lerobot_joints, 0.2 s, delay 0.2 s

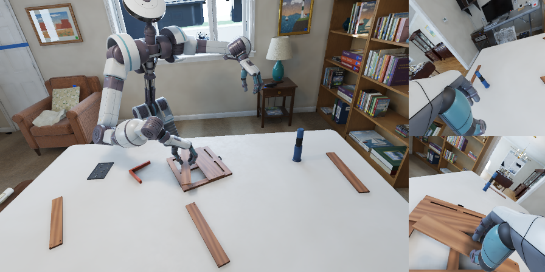R joints 28 32 -7 109 55 -79 -30, 623 -256 89, 2 2 -100, 66 75 3, 24, tips 21 38 152, 31 80 154, 6 86 154. L joints 84 62 -63 123 53 -80 57, 660 245 335, 0 0 -100, -100 1 0, 45, tips 21 -25 153, 30 -91 155, 6 -91 154. Torso joints 515. Base. Camera 1423 -792 760, -66 57 -49, 68 72 -9
{"right_j1.pos": 28.1, "right_j2.pos": 32.0, "right_j3.pos": -6.8, "right_j4.pos": 108.7, "right_j5.pos": 55.4, "right_j6.pos": -78.7, "right_j7.pos": -30.3, "right_grip.pos": 20, "right_thumb_x.pos": 21.3, "right_thumb_y.pos": 38.3, "right_thumb_z.pos": 151.9, "right_index_x.pos": 30.5, "right_index_y.pos": 80.0, "right_index_z.pos": 153.6, "right_middle_x.pos": 5.8, "right_middle_y.pos": 85.6, "right_middle_z.pos": 154.0, "left_j1.pos": 84.5, "left_j2.pos": 61.7, "left_j3.pos": -63.2, "left_j4.pos": 122.9, "left_j5.pos": 52.9, "left_j6.pos": -80.4, "left_j7.pos": 57.2, "left_grip.pos": 38, "left_thumb_x.pos": 21.0, "left_thumb_y.pos": -25.2, "left_thumb_z.pos": 153.4, "left_index_x.pos": 29.7, "left_index_y.pos": -90.7, "left_index_z.pos": 154.6, "left_middle_x.pos": 6.0, "left_middle_y.pos": -90.7, "left_middle_z.pos": 154.2, "t1.pos": 514.8, "forward.pos": 0.0, "left.pos": 0.0, "turn_left.pos": 0.0}

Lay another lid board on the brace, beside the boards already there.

{"right_j1.pos": 30.9, "right_j2.pos": 32.1, "right_j3.pos": -12.1, "right_j4.pos": 105.4, "right_j5.pos": 62.3, "right_j6.pos": -80.7, "right_j7.pos": -42.2, "right_grip.pos": 8, "right_thumb_x.pos": 25.0, "right_thumb_y.pos": 63.3, "right_thumb_z.pos": 142.8, "right_index_x.pos": 29.9, "right_index_y.pos": 64.9, "right_index_z.pos": 148.7, "right_middle_x.pos": 5.8, "right_middle_y.pos": 76.4, "right_middle_z.pos": 150.9, "left_j1.pos": 84.5, "left_j2.pos": 61.7, "left_j3.pos": -63.2, "left_j4.pos": 122.9, "left_j5.pos": 52.9, "left_j6.pos": -80.3, "left_j7.pos": 57.2, "left_grip.pos": 38, "left_thumb_x.pos": 20.9, "left_thumb_y.pos": -24.6, "left_thumb_z.pos": 153.3, "left_index_x.pos": 29.7, "left_index_y.pos": -90.9, "left_index_z.pos": 154.6, "left_middle_x.pos": 6.0, "left_middle_y.pos": -90.9, "left_middle_z.pos": 154.2, "t1.pos": 514.9, "forward.pos": 0.1, "left.pos": 0.1, "turn_left.pos": 0.0}
